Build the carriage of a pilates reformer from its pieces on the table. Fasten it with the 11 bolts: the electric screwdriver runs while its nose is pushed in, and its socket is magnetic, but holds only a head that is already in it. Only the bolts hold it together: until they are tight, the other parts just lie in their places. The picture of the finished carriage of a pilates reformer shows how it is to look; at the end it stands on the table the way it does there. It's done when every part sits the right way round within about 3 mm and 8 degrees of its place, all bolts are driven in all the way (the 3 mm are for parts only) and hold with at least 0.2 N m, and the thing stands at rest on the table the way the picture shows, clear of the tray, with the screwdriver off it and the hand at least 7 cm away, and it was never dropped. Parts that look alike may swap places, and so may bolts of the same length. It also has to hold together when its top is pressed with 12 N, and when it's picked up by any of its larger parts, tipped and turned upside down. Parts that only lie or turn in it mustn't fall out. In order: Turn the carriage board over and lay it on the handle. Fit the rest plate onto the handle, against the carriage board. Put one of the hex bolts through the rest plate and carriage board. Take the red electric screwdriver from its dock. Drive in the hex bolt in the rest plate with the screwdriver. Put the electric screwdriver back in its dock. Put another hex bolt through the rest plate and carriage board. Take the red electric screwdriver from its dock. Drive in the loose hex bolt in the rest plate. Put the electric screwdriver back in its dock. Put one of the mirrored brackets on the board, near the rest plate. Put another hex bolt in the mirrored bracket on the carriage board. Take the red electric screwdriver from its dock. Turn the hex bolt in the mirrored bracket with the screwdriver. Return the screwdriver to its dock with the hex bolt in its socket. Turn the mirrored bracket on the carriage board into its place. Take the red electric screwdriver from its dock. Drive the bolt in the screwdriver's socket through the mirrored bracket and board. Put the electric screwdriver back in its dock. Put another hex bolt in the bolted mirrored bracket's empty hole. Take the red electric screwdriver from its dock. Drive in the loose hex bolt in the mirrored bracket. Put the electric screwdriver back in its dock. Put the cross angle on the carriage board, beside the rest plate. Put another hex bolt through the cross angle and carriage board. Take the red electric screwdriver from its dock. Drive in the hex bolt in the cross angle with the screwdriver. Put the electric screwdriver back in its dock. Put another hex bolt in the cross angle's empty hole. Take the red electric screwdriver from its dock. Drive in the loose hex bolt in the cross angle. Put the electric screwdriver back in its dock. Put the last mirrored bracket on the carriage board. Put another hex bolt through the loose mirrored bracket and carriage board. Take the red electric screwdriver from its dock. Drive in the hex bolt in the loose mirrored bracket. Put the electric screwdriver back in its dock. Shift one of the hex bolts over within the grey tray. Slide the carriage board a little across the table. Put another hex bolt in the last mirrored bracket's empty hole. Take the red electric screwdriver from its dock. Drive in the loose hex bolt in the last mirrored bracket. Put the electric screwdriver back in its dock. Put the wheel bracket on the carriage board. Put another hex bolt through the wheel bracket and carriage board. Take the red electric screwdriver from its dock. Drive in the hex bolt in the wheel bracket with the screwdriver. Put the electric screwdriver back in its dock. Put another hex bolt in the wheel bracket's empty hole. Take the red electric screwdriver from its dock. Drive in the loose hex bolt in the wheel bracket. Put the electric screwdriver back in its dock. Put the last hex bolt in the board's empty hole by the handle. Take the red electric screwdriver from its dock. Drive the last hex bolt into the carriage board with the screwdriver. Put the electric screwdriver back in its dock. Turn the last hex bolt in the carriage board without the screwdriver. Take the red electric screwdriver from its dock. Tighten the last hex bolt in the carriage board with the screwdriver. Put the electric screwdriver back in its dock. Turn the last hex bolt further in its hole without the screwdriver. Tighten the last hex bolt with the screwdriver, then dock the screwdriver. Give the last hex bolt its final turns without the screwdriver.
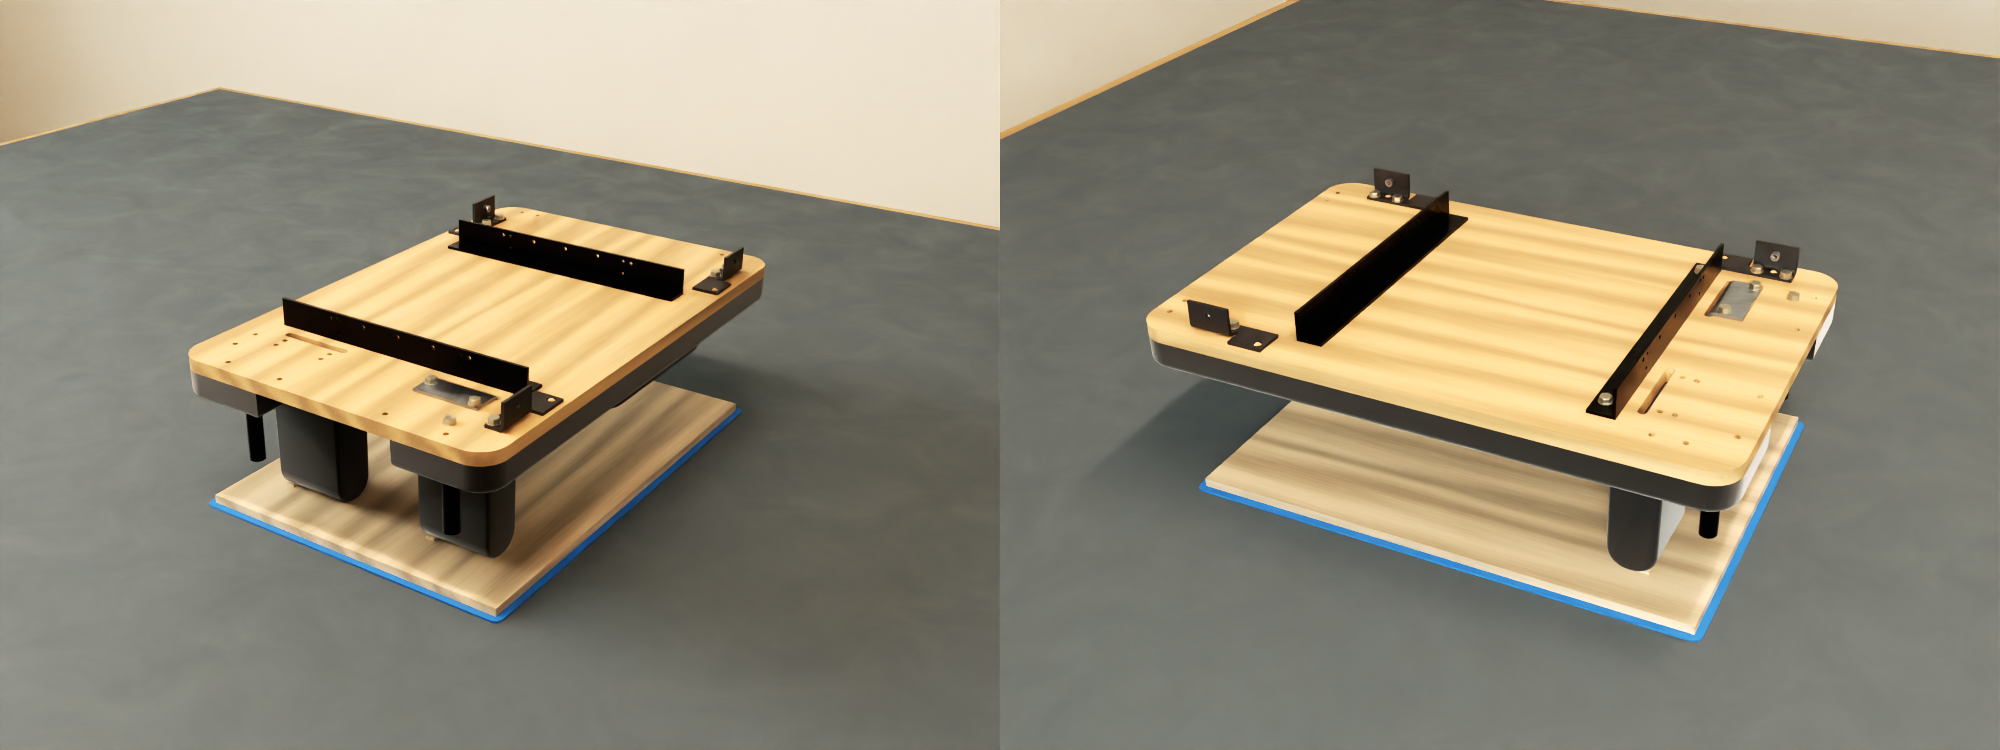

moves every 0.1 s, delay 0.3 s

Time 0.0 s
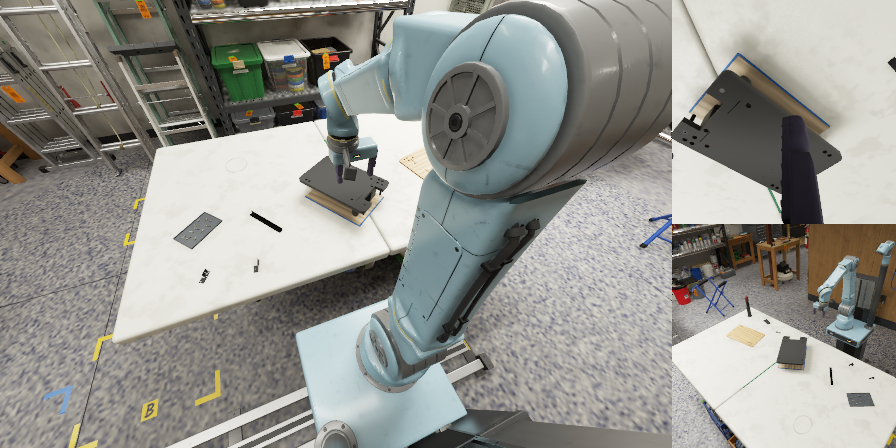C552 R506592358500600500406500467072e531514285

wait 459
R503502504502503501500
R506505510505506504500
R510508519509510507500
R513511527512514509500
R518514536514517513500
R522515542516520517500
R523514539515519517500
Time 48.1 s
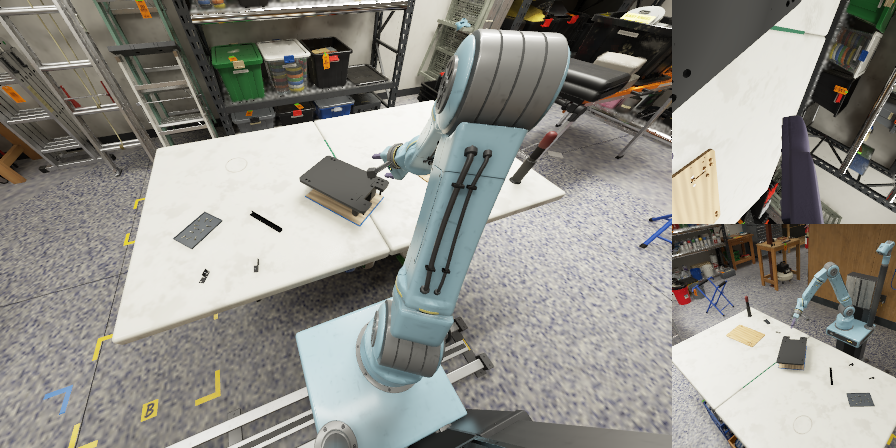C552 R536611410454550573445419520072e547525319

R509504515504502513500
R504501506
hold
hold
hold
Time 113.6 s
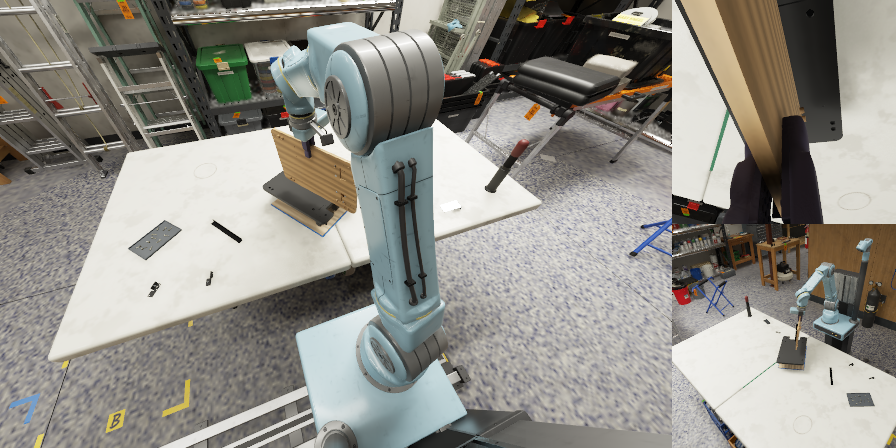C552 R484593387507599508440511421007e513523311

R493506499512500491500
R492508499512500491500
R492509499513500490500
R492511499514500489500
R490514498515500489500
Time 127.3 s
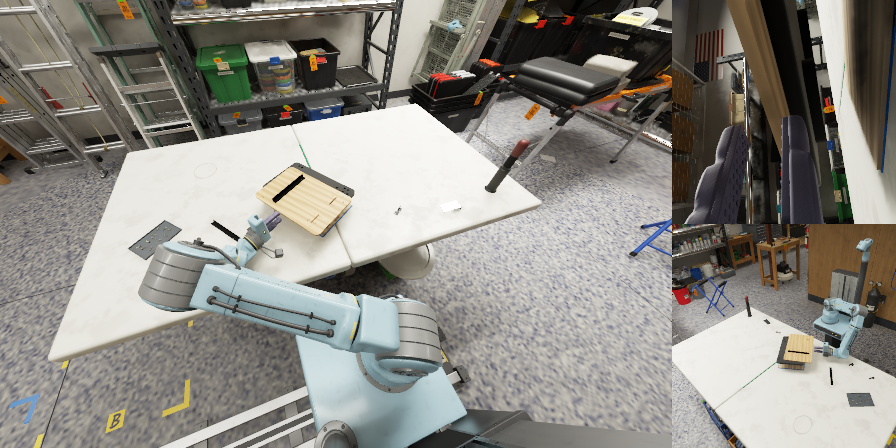C552 R454647374562495579503600504022e440583290

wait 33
R500498500
R500492500
R501485501500500502492
R502477505499500507500
R502474509498500514500
R502481513497501523500
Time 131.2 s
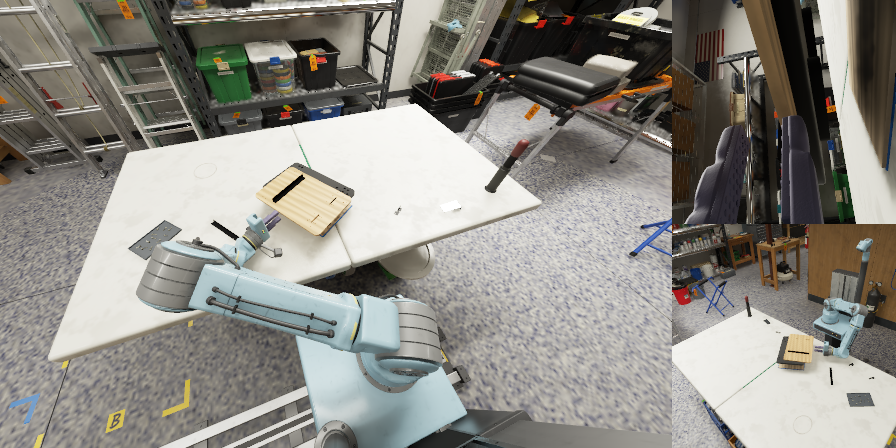C552 R453645374562495579503600504022e440582290

R502490517496503530500
R502495520495505533500
R502496520494506533500
R502495518494508532500
R502493517494511532500
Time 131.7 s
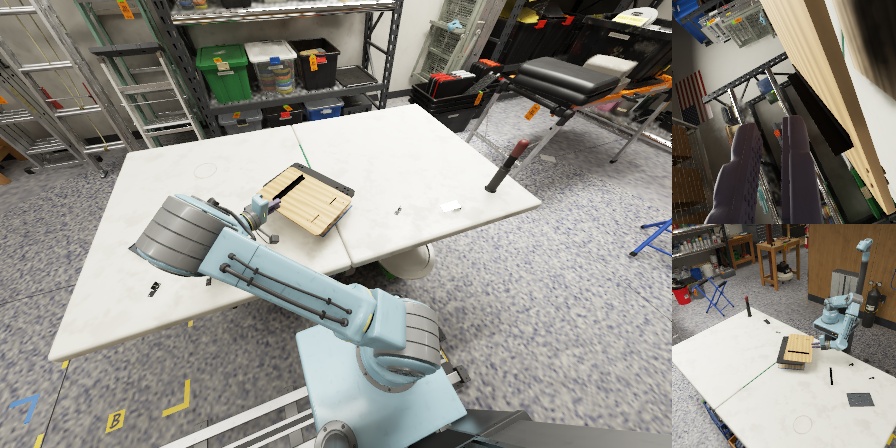C552 R455636381561523576464593500014e450564296

R501493517493513531500
R500494518492514530500
R500494518491516529500
R500494517490518527500
R501493516489519526500
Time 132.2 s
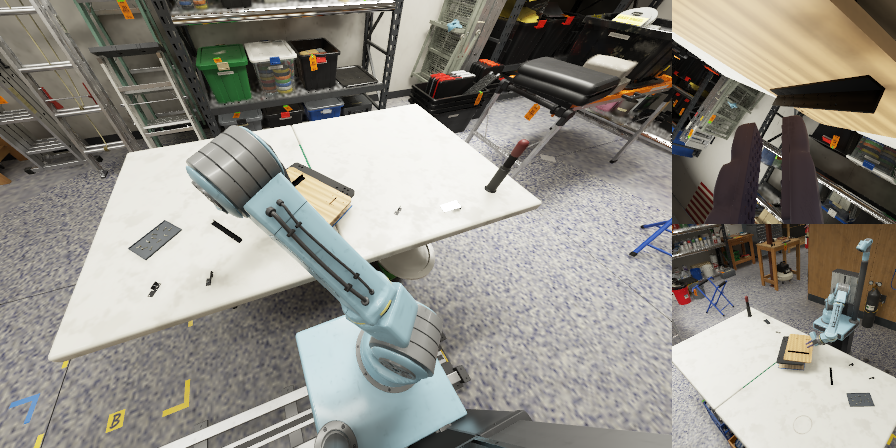C552 R455632391547564560418556505014e468548311

R501493516488520525500
R502493515486521523500
R501494515485521521500
R501495515486520518500
R501497513487518514500
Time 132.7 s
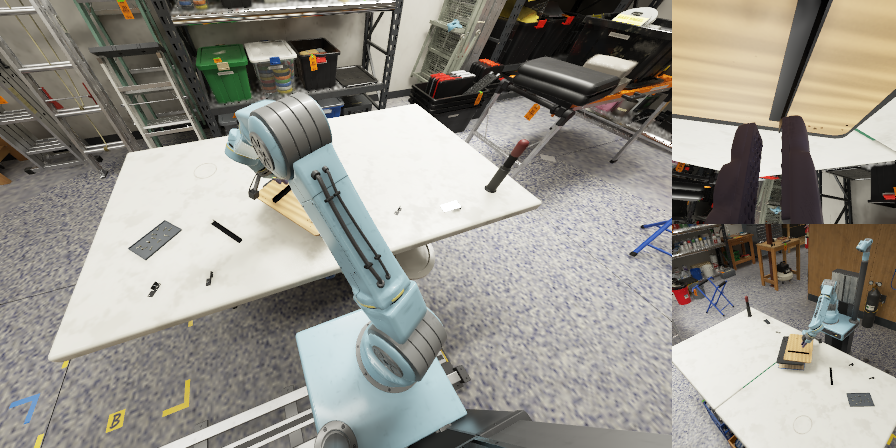C552 R455628400524592532406514532014e485543325

R500505509489513510500
R500511507493508506500
R500512504497504503500
R500509502499501501500
R500506501
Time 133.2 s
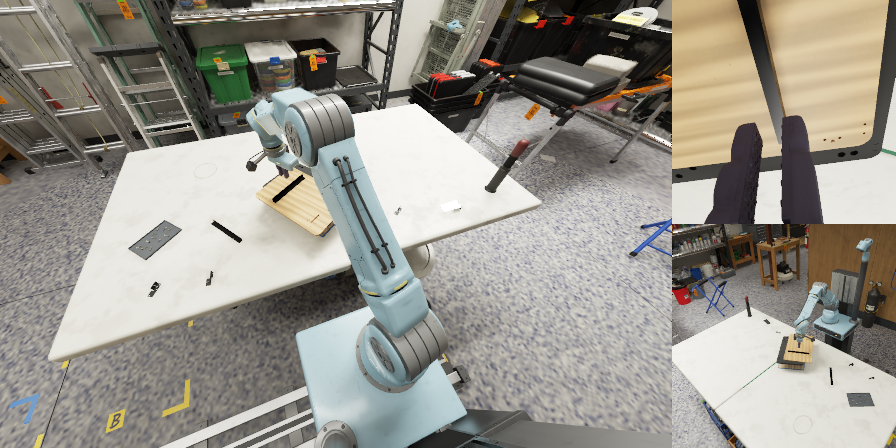C552 R456627407503600505419499559014e495548339

R500504501
R500502500
hold
hold
hold
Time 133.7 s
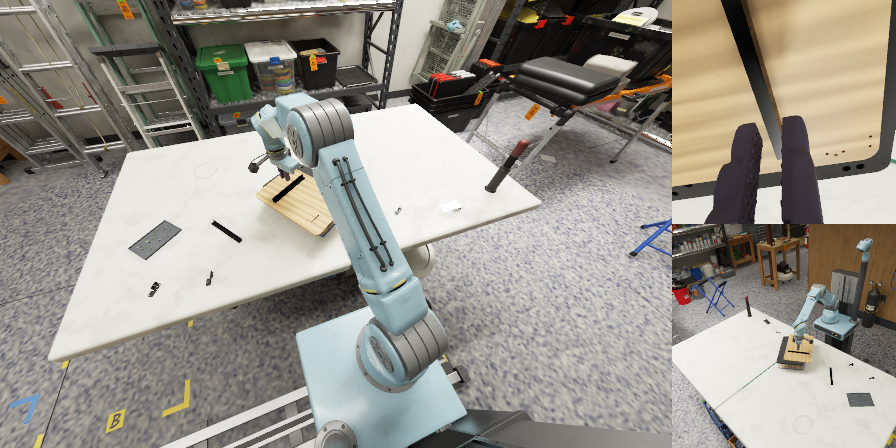C552 R456631408502600504420499560014e495551342

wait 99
R501503499
R503508497500501499500
R504511497
R504513498501501500500
R503512500
R501510500
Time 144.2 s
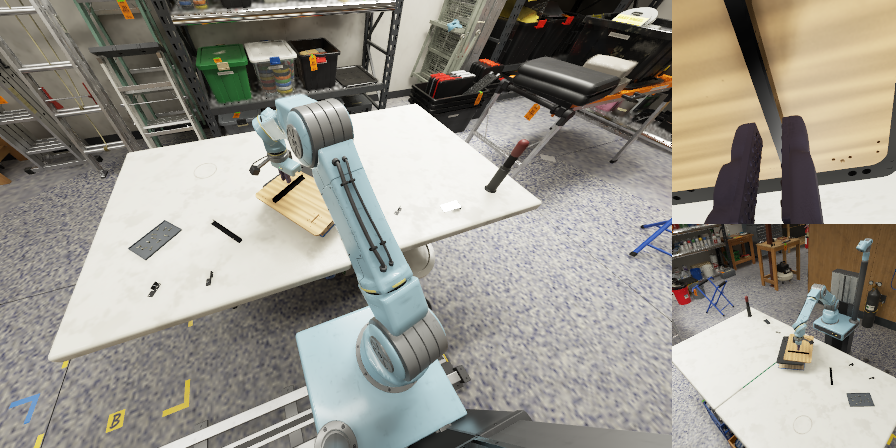C552 R457633407503600504421500561014e495551342

R500510500
R499509501
R499508501
R500506500
R501504499
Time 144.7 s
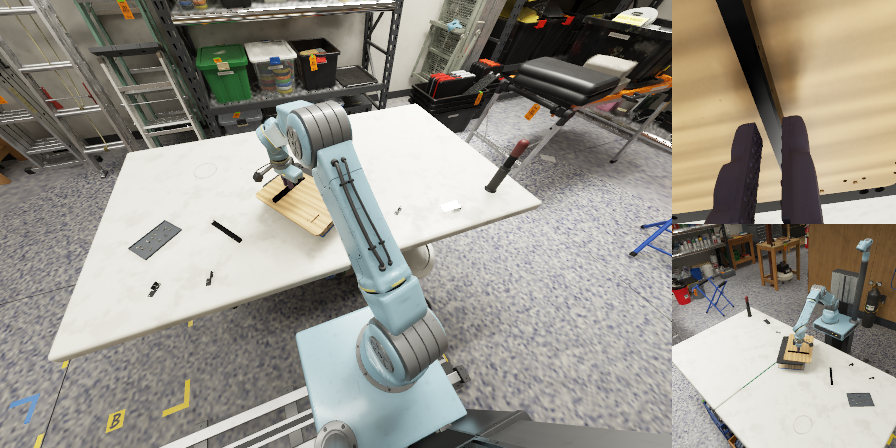C552 R458639407503600504421499562014e495552342

R502502499
R502501499
hold
hold
R500500500500500500486
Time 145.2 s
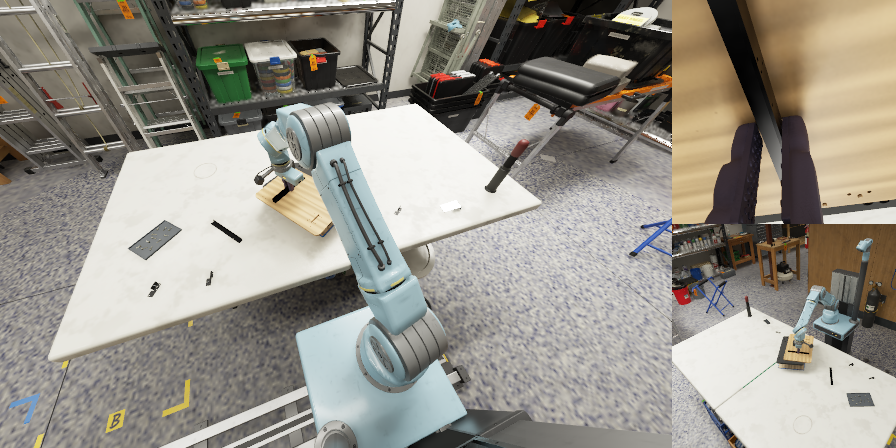C552 R458642407503600505421499562014e494553343

hold
hold
hold
hold
hold
R500501500500500500500
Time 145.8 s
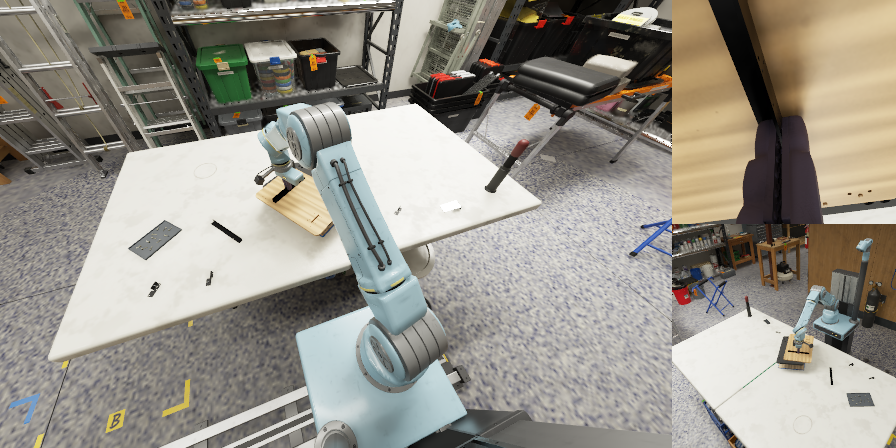C552 R458642407503600505421499562002e494553343

hold
R500499500
R499494500
R499489500
R500487500
R501488500e504497500
hold
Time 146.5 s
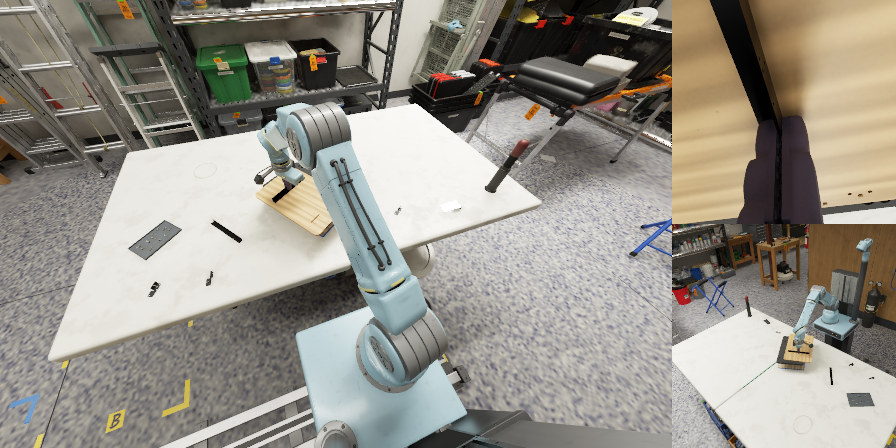C552 R458641407503600505421499561001e494553343

hold
R500499500499500499500
hold
hold
hold
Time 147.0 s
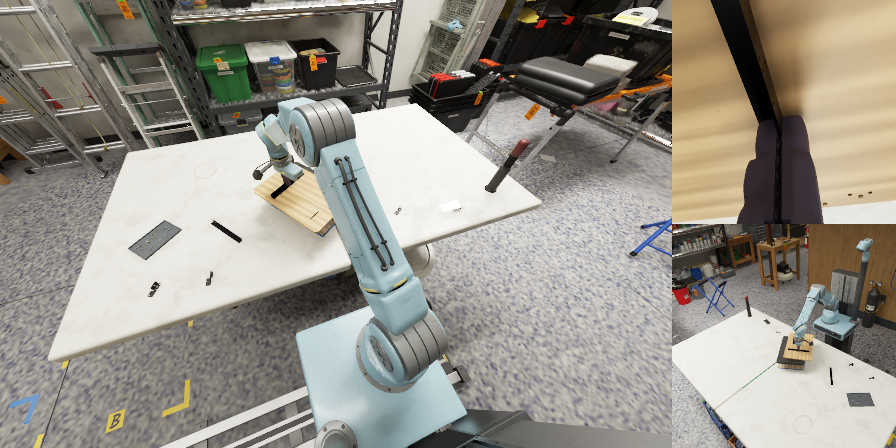C552 R458637407502600505421499561001e496551342

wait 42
R501500504
R503500510499500500500
R505500516498499501500
R506500520498499501500
R506501519498499501500
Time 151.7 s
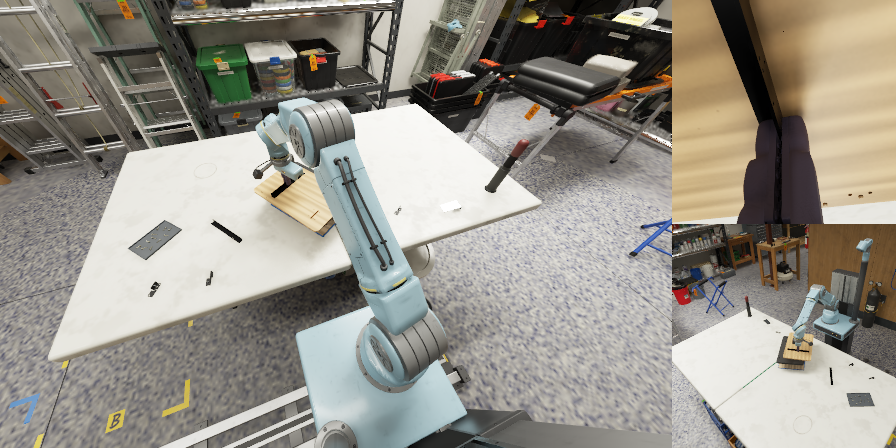C552 R458637408503600504421500561001e496552343

R505501516498499501500
R504500511
R502501507499500500500
R502501504
R502500502
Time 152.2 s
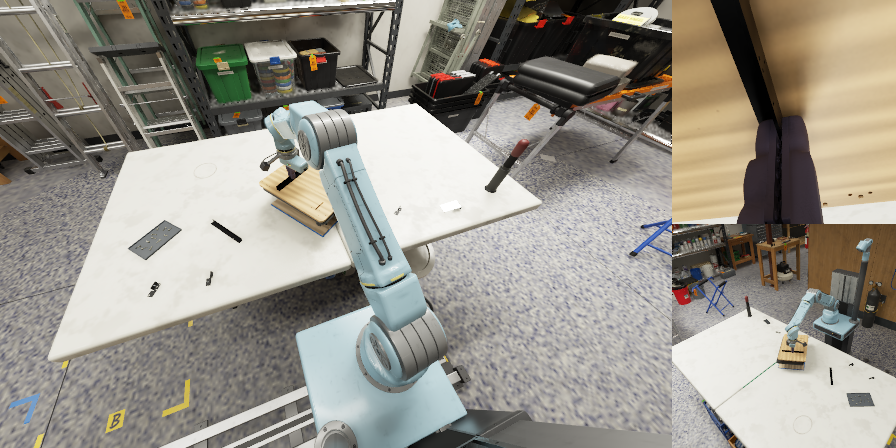C552 R461637417500600501420499560001e498559349

R501499501
hold
hold
hold
hold
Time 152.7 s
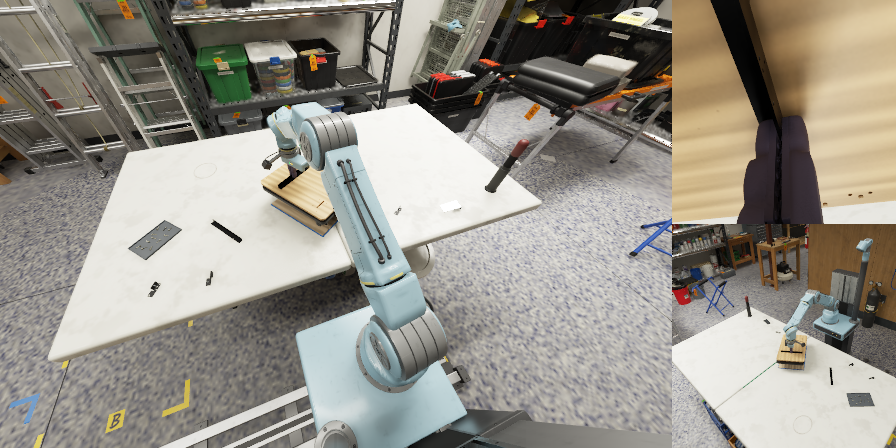C552 R462638419500600500420499560001e498561351

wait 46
R501502499500500501500
R501503499
R501502500
R500502500
R500502500500500500500
R501502500
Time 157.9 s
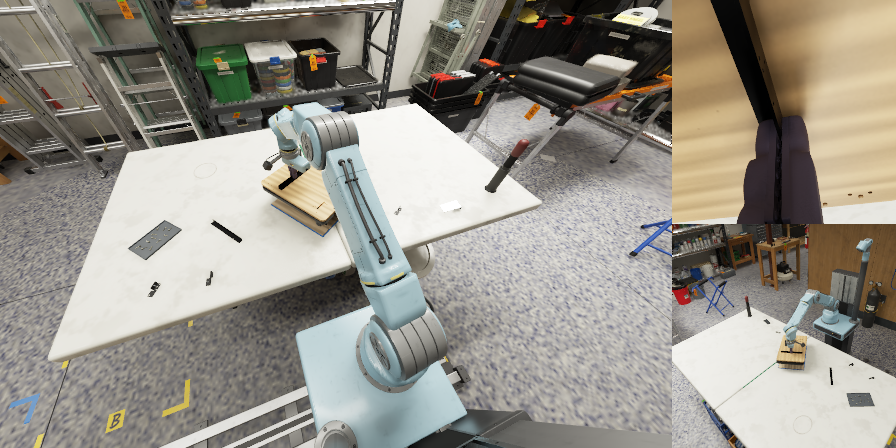C552 R462639419498600501420498560001e499561351

hold
hold
R500500500
hold
hold
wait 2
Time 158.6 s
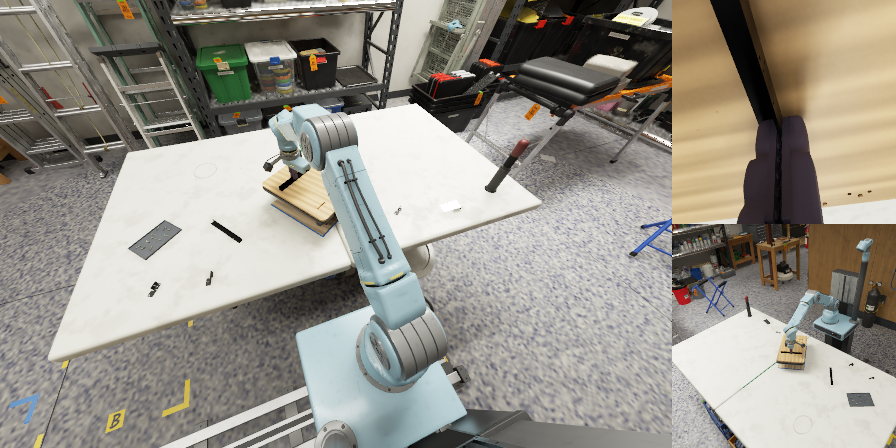C552 R462640419499600501420499560001e499561352

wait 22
R499500501
R499500502
R498500502
hold
R500500500
R501500499
R502500499
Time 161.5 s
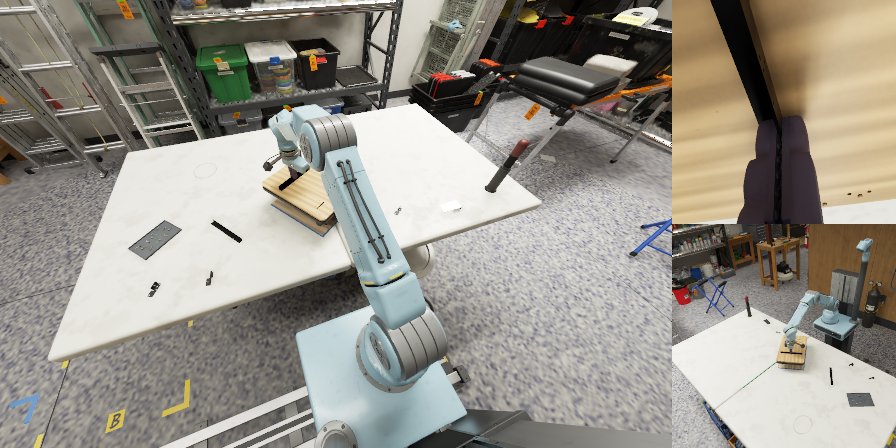C552 R462640420499600500420499560001e498562352

hold
hold
R501499501
R500499502
hold
R500499500
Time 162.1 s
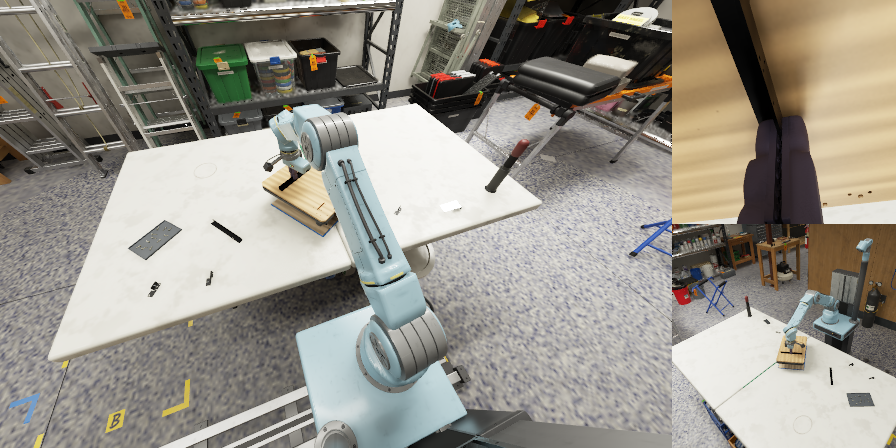C552 R462641420498600501420498560001e499561352

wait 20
R500501500
R500502500
R499503500
R499504500
R500499500
hold
hold
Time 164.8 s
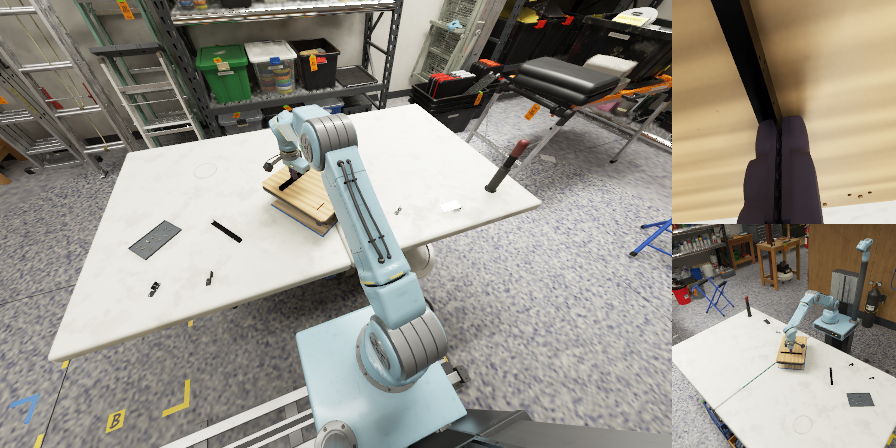C552 R462641420498600501420498560001e498562352

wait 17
R500500500
hold
R500500501
hold
R501500502
hold
R500500501
hold
R500500500
R499500500
hold
R499500499
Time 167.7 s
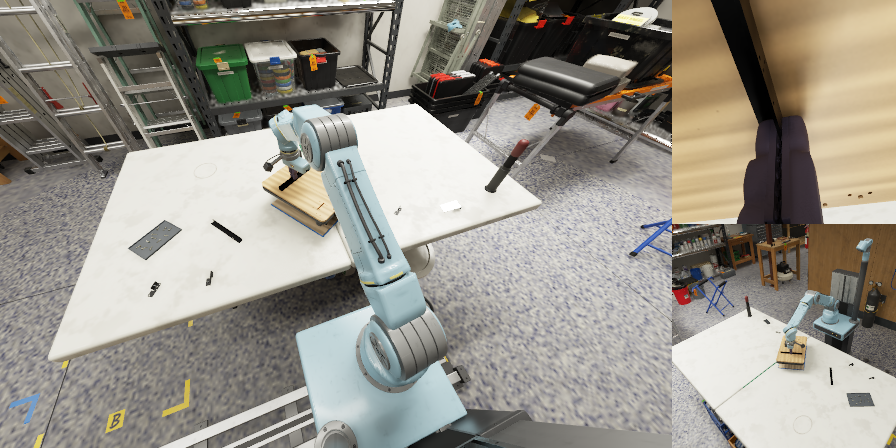C552 R462641420498600501420498560001e499562352

hold
R499500499
hold
R500499500
R500499501
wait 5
Re488500494
hold
hold
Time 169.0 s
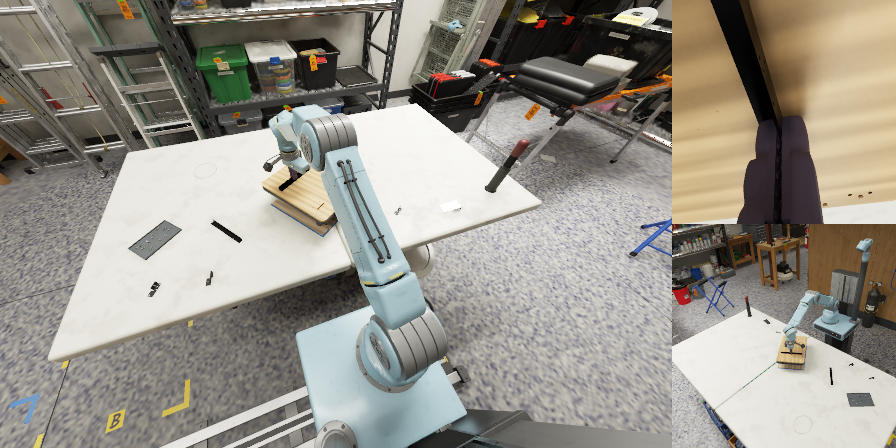C552 R462641420498600501420498560001e498562352

hold
R500500500
hold
R500501500
R500502499
hold
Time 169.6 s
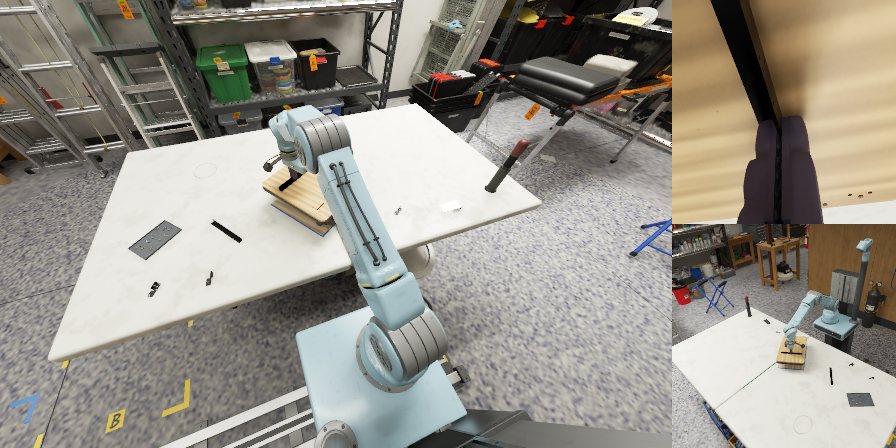C552 R462641420499600501420498560001e495562351

R501502499500500500500
hold
R501502499
R500502499
hold
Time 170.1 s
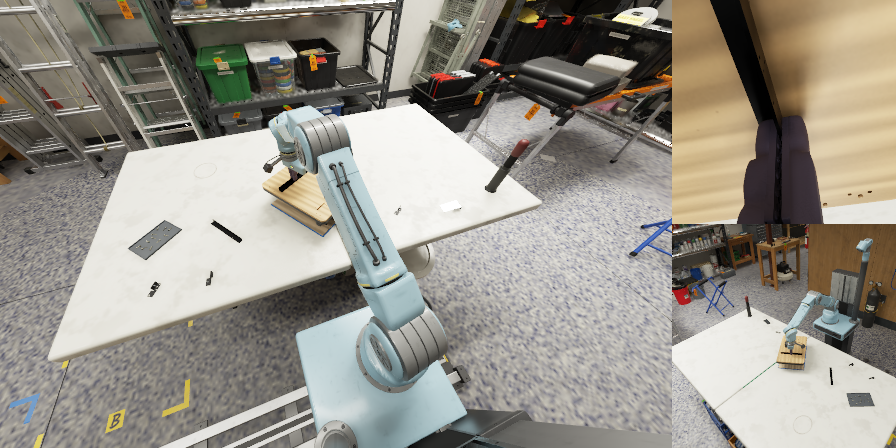C552 R462642420499600500420499560001e495562351

R500499499
hold
R501499500500500500500
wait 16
R501500499
hold
R501500500
hold
R501499501
R502499501
R502500501
R502500500
R501500499
hold
R500500499
hold
R499500498
hold
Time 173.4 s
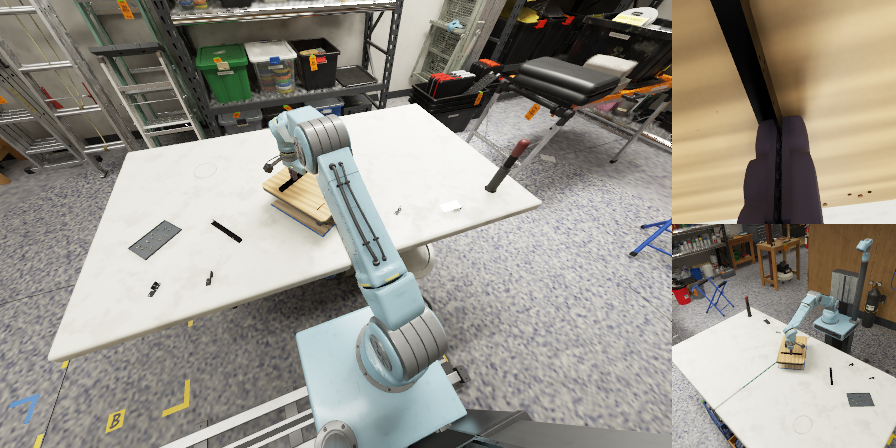C552 R462642420499600500420499560001e495562351

R500500497
R501500498
hold
R501500499
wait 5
Re492500496
hold
hold
hold
hold
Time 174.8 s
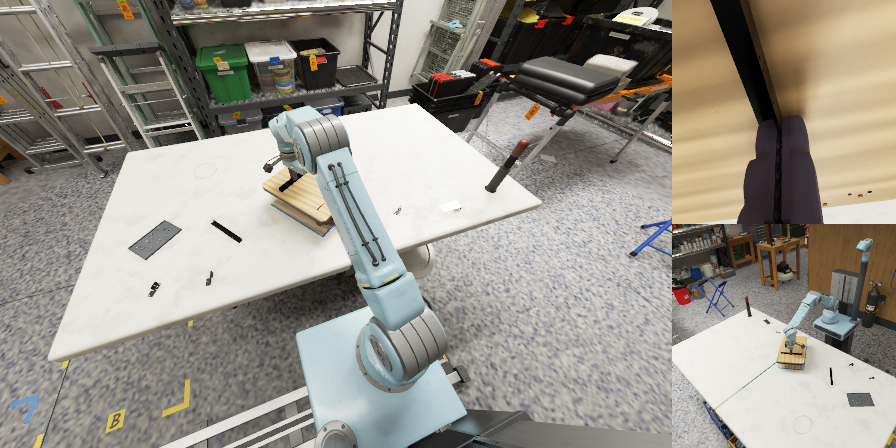C552 R462642420499600500420499560001e494562350

R501501499499500499500
R500502499
hold
R500501499500500500500
hold
hold
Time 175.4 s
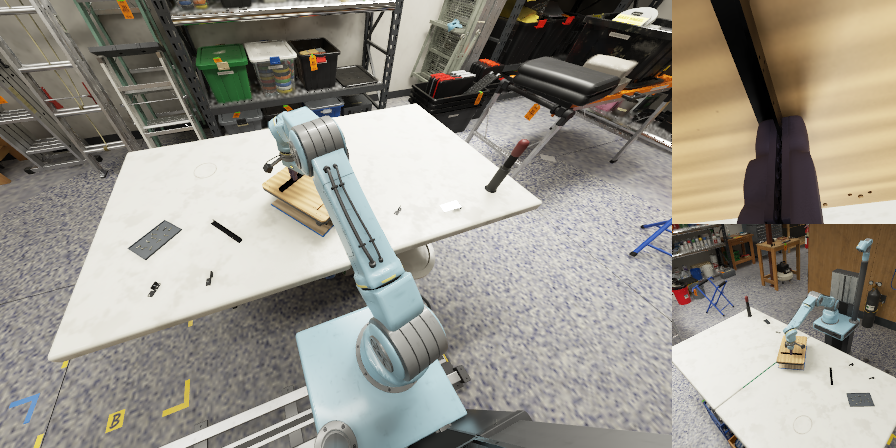C552 R462642420500600500420500560001e493563350

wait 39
R500502499500500500514
R500502499500500500503
hold
R500501499
R499501499
R499500499
R499498500
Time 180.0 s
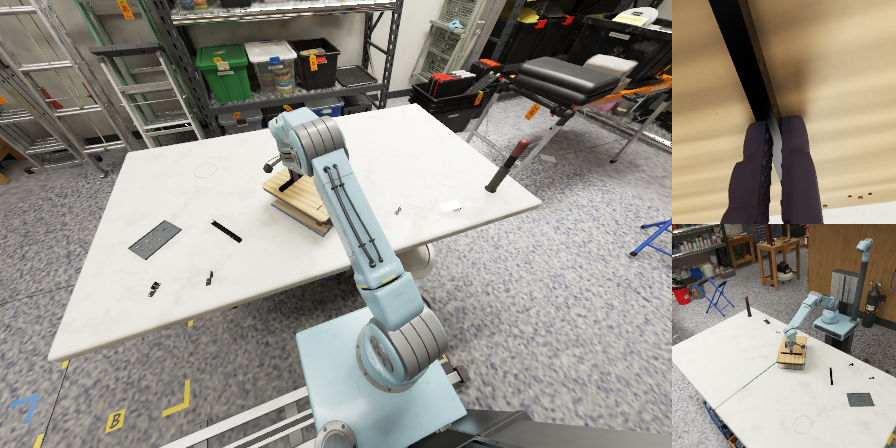C552 R462642420499600500420500560008e493563350

R499495500
R500492500
R500488500
R501486501
R500487501
R500489500
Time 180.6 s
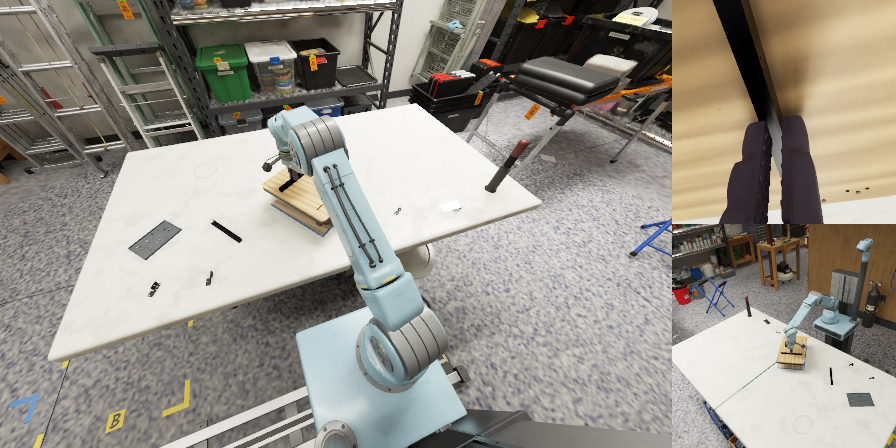C552 R461640419500600500420500560008e493562349

R499493500
hold
hold
hold
hold
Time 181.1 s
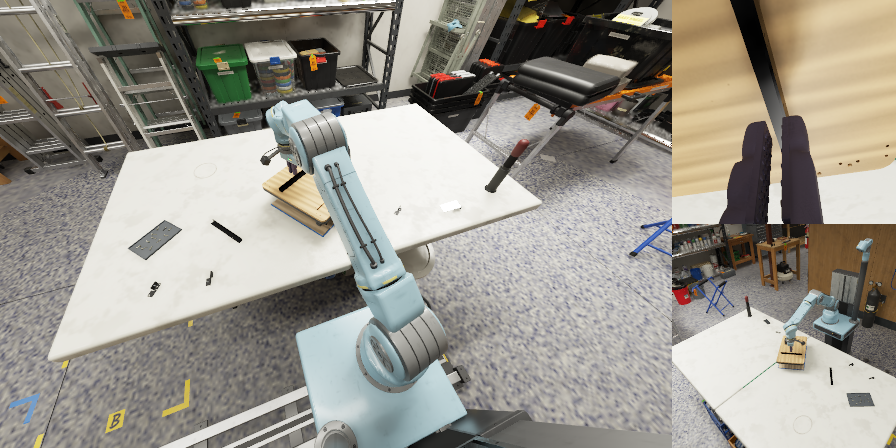C552 R461634420500600500420500560008e493560348

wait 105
R500497500
R501490500
R508487500501501500538
R519489500501503500500
R531495499500504499500
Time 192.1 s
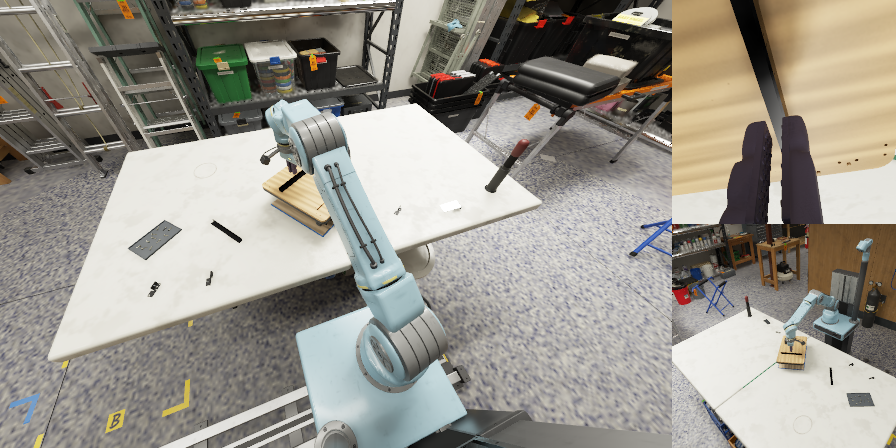C552 R461633420500600500420500560008e493560348

R542501498500505498500
R548505497500506498500
R550508498500507498500
R549509498501507498500
R551509498501507498500
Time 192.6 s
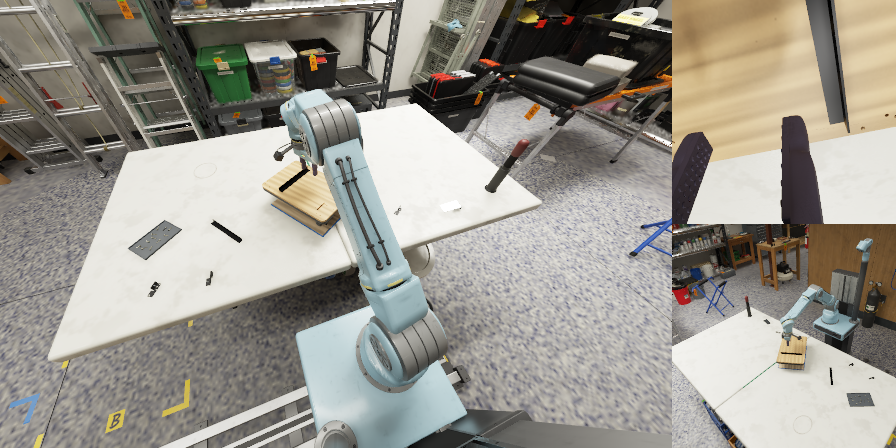C552 R477630419501600501424501565047e499553346

R554507497500507498500
R554506498500506498500
R553504497501506497500
R552504496501507497500
R550506497501507498500
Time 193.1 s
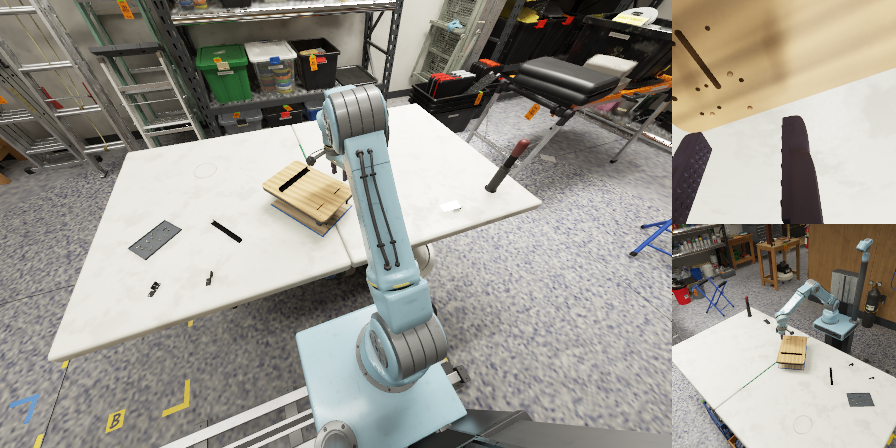C552 R505635417505600501434502575046e510547345

R553509499501506498500
R554511499501506498500
R554511499501507498500
R553509498501507498500
R552508497501507498500
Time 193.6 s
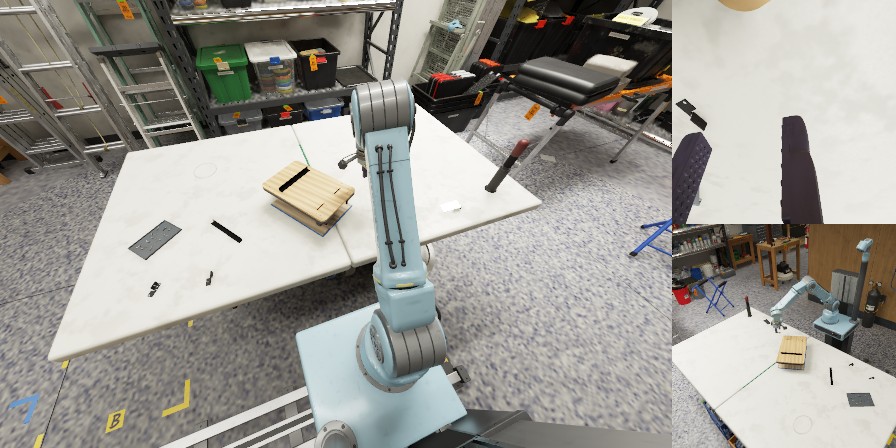C552 R534638416509600502443503582046e521545346

R552507497501507498500
R553507499501506498500
R552507499501506498500
R550507497502507498500
R550507496502507498500
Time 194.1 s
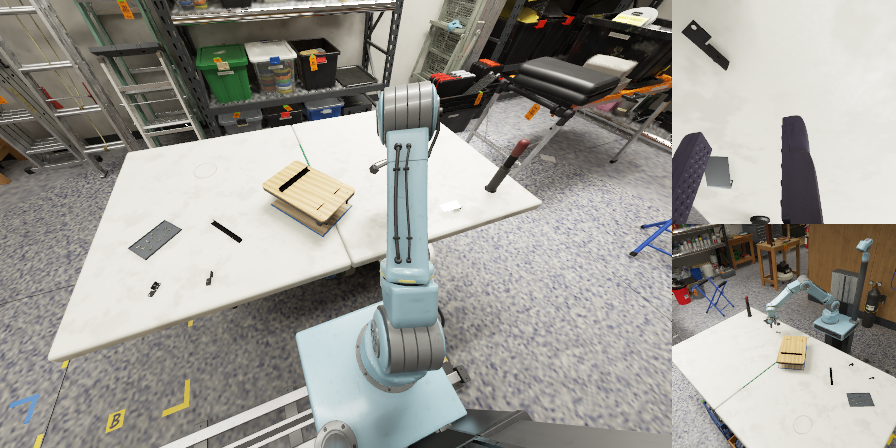C552 R564643415513599503455503589046e534547349

R551508496501506498500
R551508496502506498500
R553509496502507498500
R554508497502507498500
R553508497502506498500
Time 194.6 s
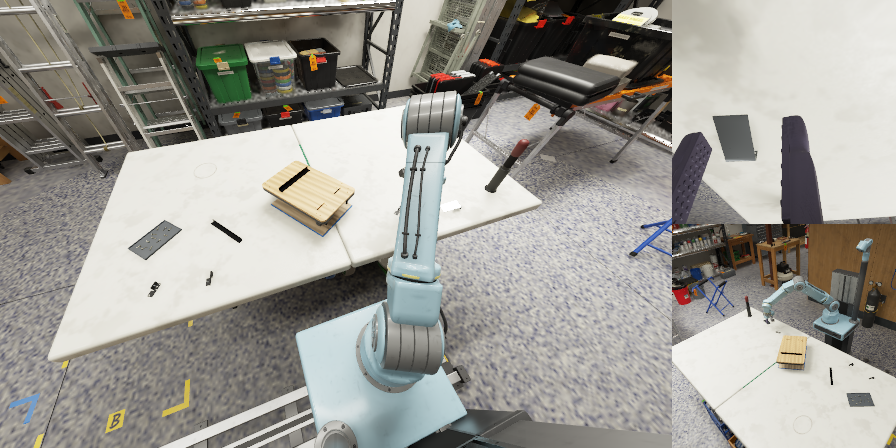C552 R592647413517598503466503594046e547552352

R550508497502506498500
R543509498501506498500
R532511500501504498500
R520515500501502499500
R510515500e511510502
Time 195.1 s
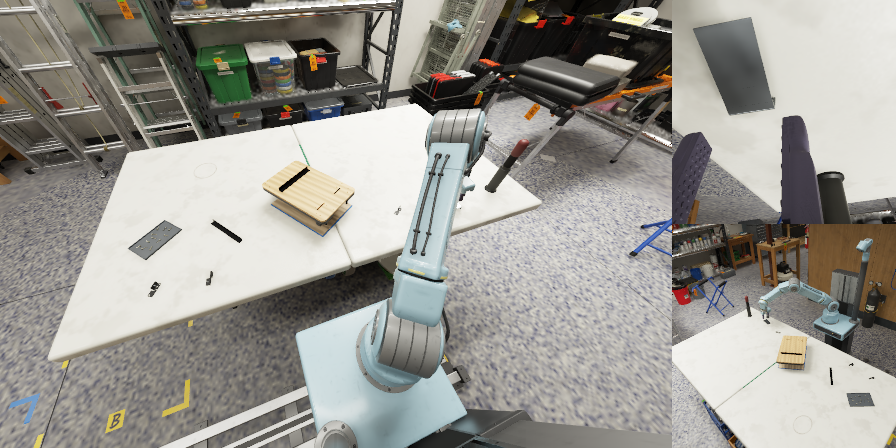C552 R620652411521598504478500598046e563560354

R504511500
R501506500
R499505500
R500503500
hold
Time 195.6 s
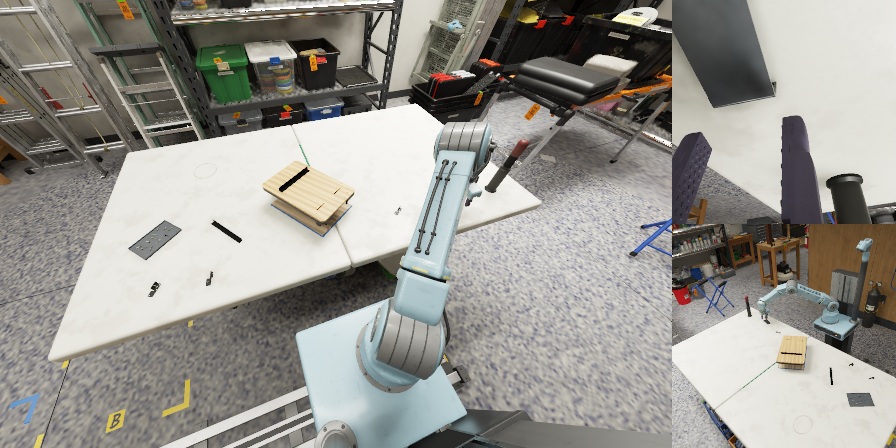C552 R628659411522597505481500598046e570567356

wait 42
R500502500
R500507500
R500510500
R500510500
R500508500
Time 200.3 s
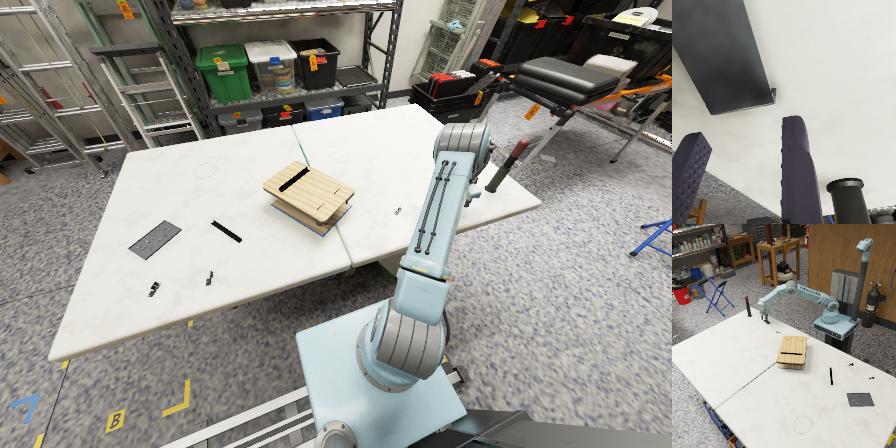C552 R628660411522597505480500598046e570568357

R500507499
R500505499
R501502498
R501500498
hold
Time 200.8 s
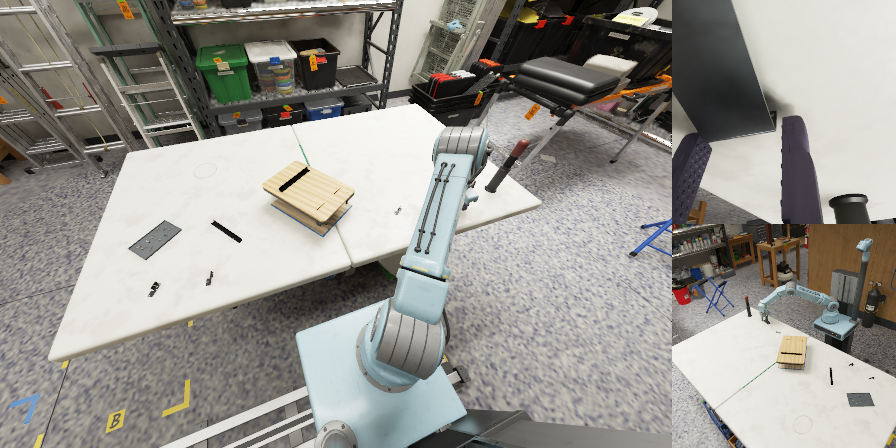C552 R628665411522597505480500598046e571571358

hold
R500500500500500500483
hold
hold
hold
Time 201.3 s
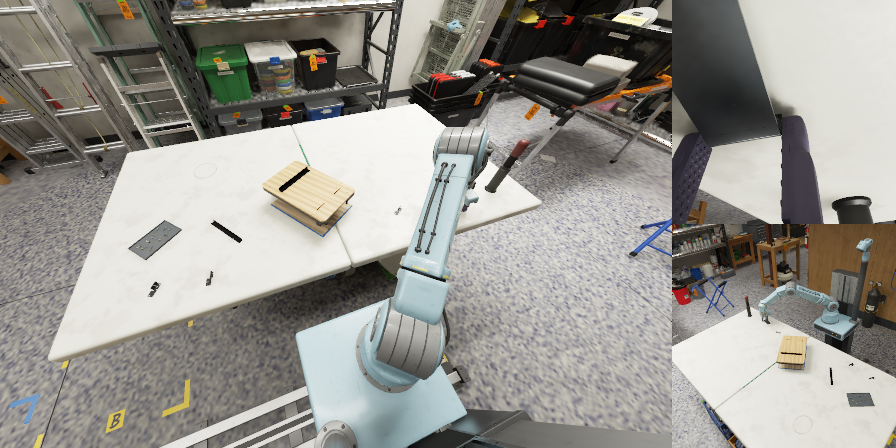C552 R628665410522597505480500598046e571571357

hold
hold
hold
R500494499
R500487499
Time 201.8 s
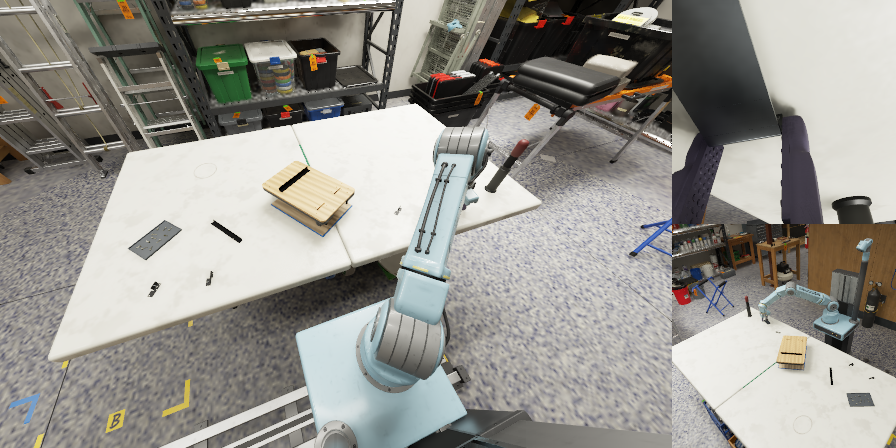C552 R628665410522597505480500598038e571571357

R500486500
R501490500
R501494500
hold
hold
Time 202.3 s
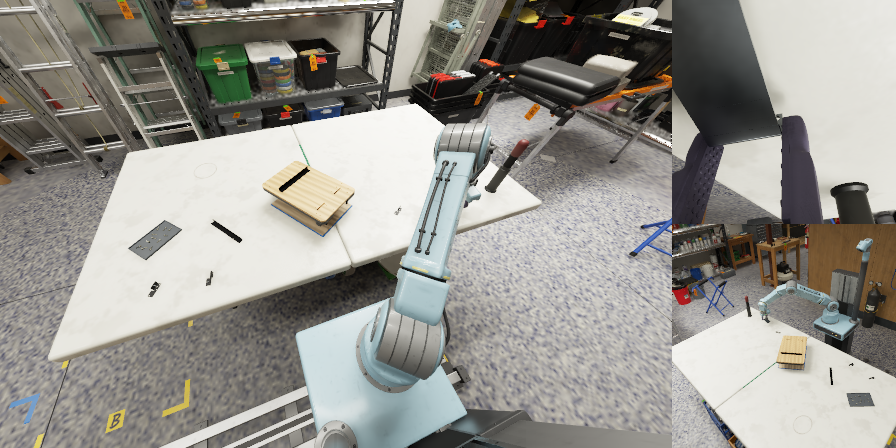C552 R628661410522597505481500598038e571568356

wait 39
R500499500
R499492501
R497485501500501500500
R487482499500503500500
R474483497500505500500
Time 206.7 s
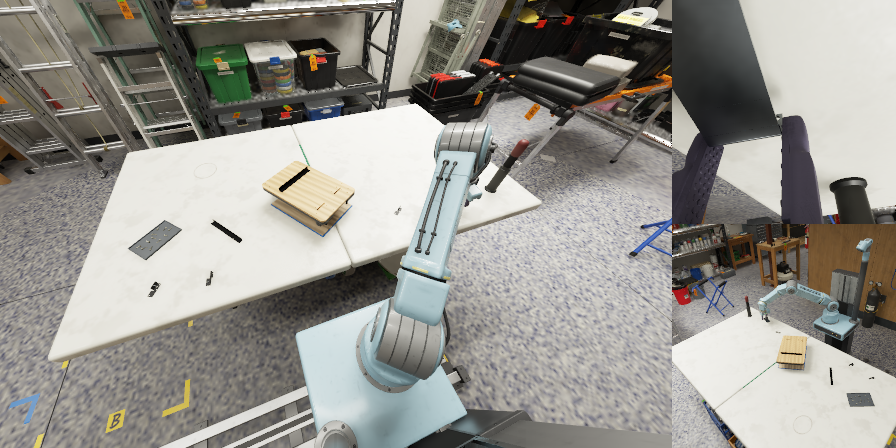C552 R628660410522597505480500598038e570567356

R460485496500508501500
R451488494500511501500
R448490494500511501500
R448490494499511501500
R449491494499512501500
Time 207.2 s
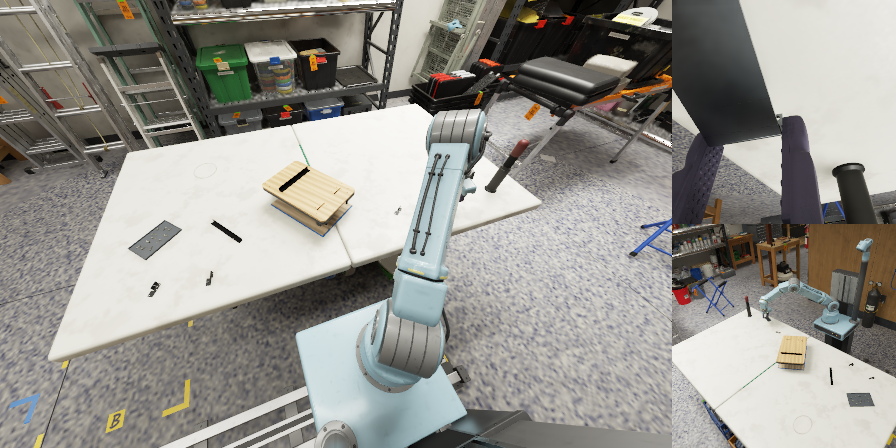C552 R617651409522598503488499599038e561559354

R448492494500512501500
R446492493500511501500
R446492493499511500500
R446490495499511500500
R446489497500511500500
